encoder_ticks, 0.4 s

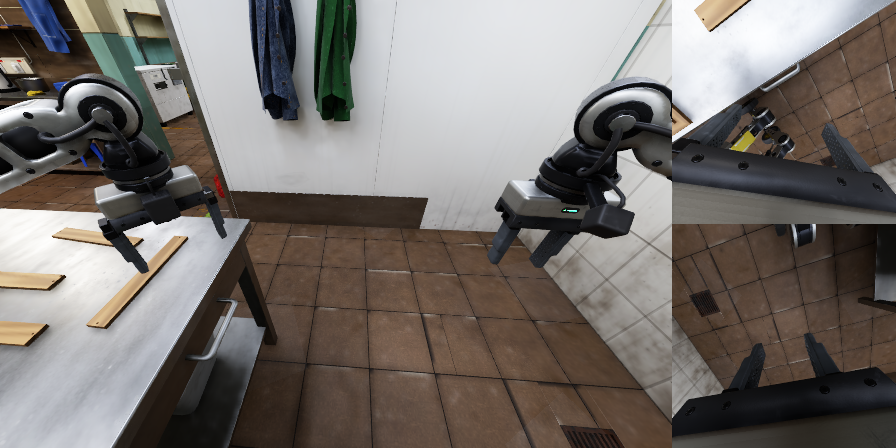R joints 87 62 -72 114 -85 105 56, 391 -269 930, 0 0 -100, 6 100 0, 54. L joints 85 63 -69 115 -85 106 -83, 387 271 931, -1 0 -100, 70 -71 0, 110. Torso joints 312. Base. Head 3 39. Camera 126 4 1197, 78 4 -63, 5 -100 0
3042,2758,1226,3349,1085,3240,2686,54,3012,2762,1264,3354,1080,3254,1104,110,312,0,0,2048,2082,2488

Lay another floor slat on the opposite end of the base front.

3042,2758,1227,3350,1085,3240,2686,54,3012,2761,1264,3355,1081,3255,1104,110,312,112,1,2054,2083,2488
